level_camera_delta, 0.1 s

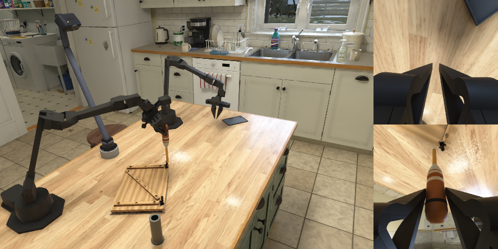R -126 550 1063, 46 86 20, -40 0 92, 31. L 150 703 1532, -16 98 -13, 92 10 -39, 11. Camera 784, -2 44 90, 100 5 0

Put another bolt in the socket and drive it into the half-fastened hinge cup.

R496512503500498500496 L528505534503530492500
